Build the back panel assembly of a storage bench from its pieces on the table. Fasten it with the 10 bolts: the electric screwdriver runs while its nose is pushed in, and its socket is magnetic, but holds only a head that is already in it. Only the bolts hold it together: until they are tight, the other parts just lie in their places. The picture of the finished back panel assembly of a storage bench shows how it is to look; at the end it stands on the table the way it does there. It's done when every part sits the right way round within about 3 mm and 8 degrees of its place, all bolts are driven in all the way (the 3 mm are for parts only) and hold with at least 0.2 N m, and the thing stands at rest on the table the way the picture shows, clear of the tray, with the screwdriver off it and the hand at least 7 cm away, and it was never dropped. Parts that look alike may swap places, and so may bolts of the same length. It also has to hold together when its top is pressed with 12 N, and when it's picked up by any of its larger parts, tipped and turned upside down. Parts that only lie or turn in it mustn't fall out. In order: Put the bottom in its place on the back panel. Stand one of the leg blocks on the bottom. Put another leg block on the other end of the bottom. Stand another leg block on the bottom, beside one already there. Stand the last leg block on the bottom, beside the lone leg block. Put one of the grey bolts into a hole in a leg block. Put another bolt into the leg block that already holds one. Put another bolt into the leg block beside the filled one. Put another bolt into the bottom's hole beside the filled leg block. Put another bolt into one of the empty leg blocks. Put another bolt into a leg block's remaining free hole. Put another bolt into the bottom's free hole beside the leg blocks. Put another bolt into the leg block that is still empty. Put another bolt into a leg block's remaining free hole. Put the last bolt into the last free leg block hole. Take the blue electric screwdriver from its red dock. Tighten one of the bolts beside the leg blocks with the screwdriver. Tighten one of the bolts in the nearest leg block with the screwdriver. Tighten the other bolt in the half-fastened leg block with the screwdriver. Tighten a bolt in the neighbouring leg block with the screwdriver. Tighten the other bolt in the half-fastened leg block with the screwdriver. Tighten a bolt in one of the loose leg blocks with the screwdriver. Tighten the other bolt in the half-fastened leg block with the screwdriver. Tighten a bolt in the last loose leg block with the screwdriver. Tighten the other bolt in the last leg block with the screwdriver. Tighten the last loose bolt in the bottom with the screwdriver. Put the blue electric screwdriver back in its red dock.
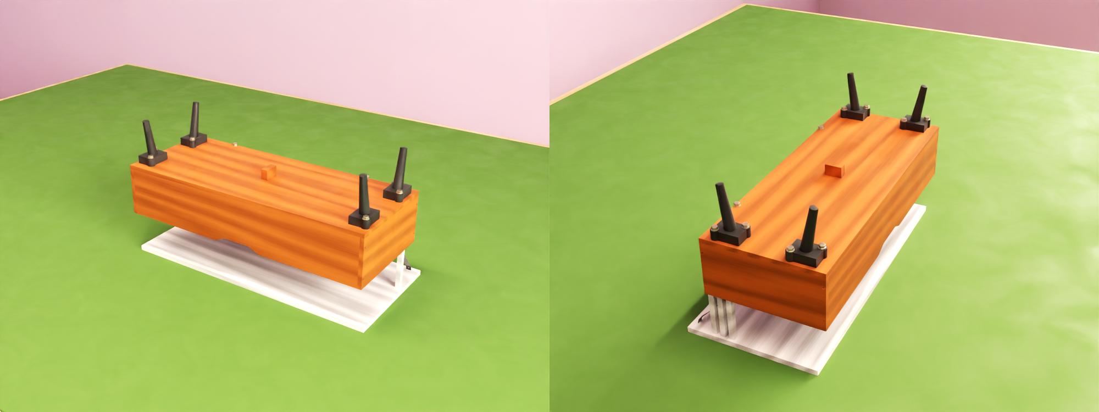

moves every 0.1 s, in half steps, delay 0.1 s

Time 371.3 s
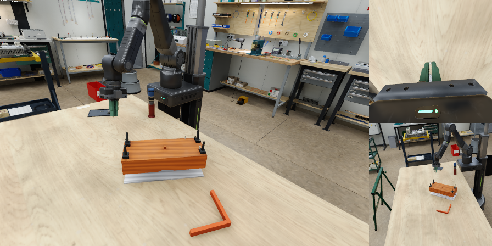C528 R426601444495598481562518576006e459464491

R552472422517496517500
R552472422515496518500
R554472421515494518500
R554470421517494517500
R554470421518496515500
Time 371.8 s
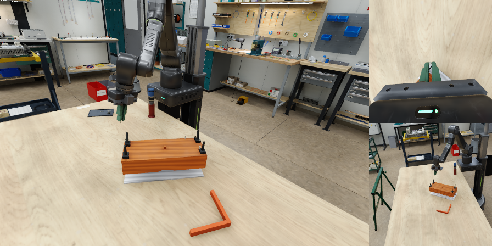C528 R439595424481598495556515581006e472467484

R553472423518496515500
R554472425517494517500
R553478428517494517500
R550496431519494517500
R535518445516496514500
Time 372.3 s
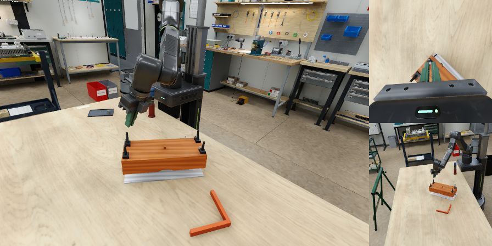C528 R454588403466593510550509586006e485478472

R513540472510498509500
R497548497506498504500
R489542506
R489528506
R493514505
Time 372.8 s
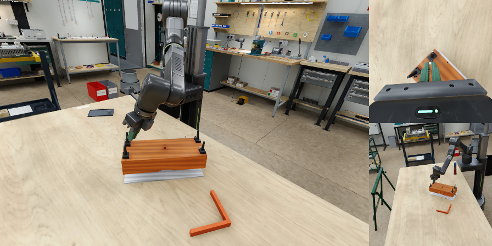C528 R456599397460590517548505588006e489492462

R498506505
R499504504
R501504504
R501504502
R501502502
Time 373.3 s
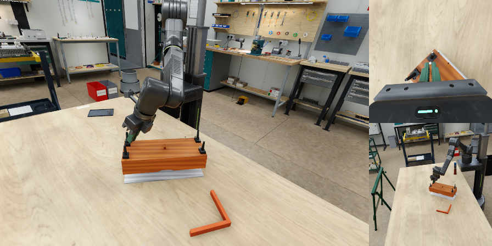C528 R456601397460590516548505588006e489493461

R499500503
hold
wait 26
R498500505
R496502506
R495502504
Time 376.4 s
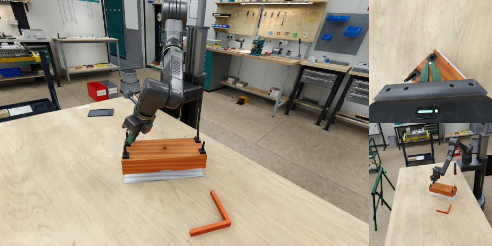C528 R455602398460590516548505588006e488494461

R497504503
R499504503
R501504502
R501504502
hold
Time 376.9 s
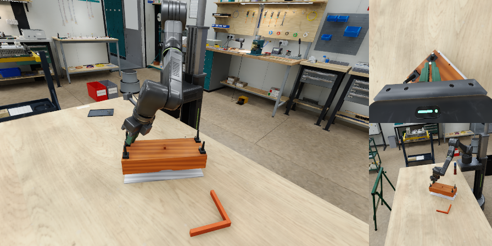C528 R455603398460590516548505588006e488495460

R499500503
hold
hold
hold
hold
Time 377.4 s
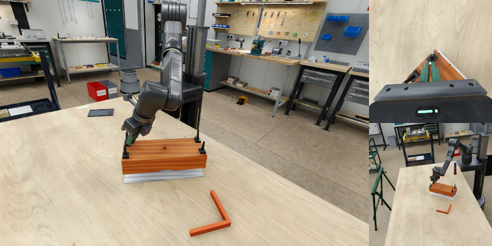C528 R455604398460590516548505588006e488495460

hold
hold
hold
hold
hold
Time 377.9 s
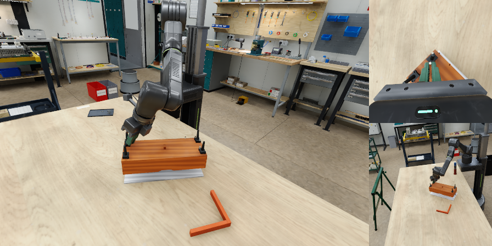C528 R455604398460590516548505588006e488495460

hold
hold
hold
hold
hold
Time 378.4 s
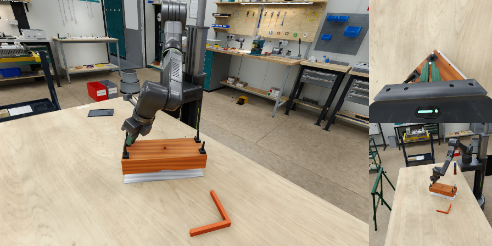C528 R455604398460590516548505588006e488495460

hold
hold
hold
hold
hold
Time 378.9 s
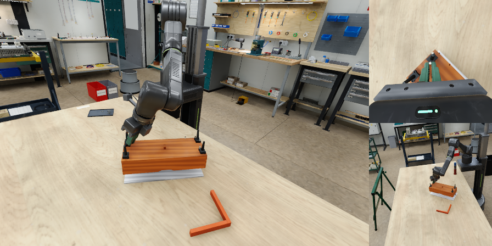C528 R455604398460590516548505588006e488495460

hold
hold
hold
hold
hold
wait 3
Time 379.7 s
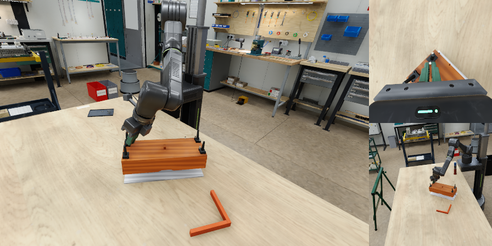C528 R455604398460590516548505588006e488495460

hold
hold
hold
hold
hold
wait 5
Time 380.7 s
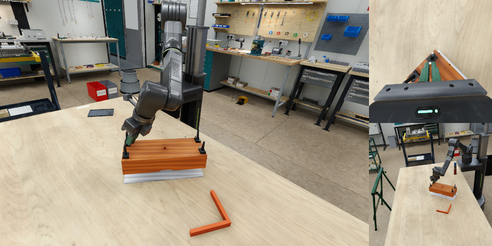C528 R455604398460590516548505588006e488495460

hold
hold
hold
hold
hold
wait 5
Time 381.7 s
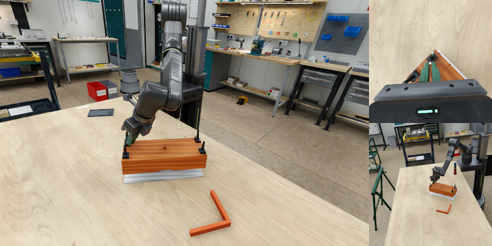C528 R455604398460590516548505588006e488495460

hold
hold
hold
hold
hold
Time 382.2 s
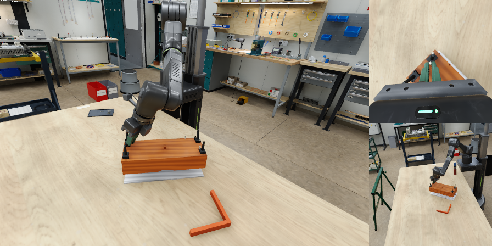C528 R455604398460590516548505588006e488495460

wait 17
R501500504
R501502504
hold
R499500503500500500515
R499498503500500500504
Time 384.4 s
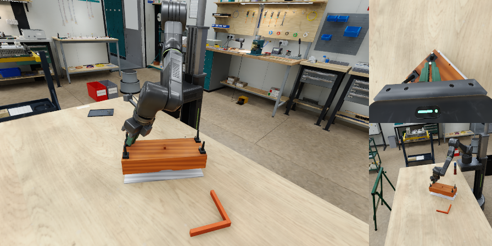C528 R455604398460590516548505588006e488495460

R503490501
R508470499499500498500
R513446500501498496500
R508424505507494491500
R500418517514488484500
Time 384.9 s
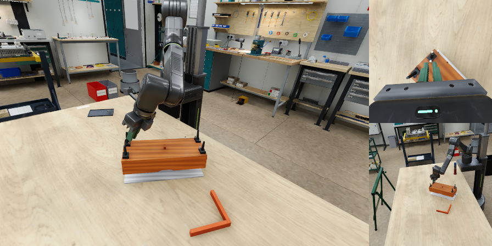C528 R457594398463591518546502589009e488490463

R482428538516482475500
R464450560518480472500
R455486576518480472500
R452518585516482473500
R449530589515482476500
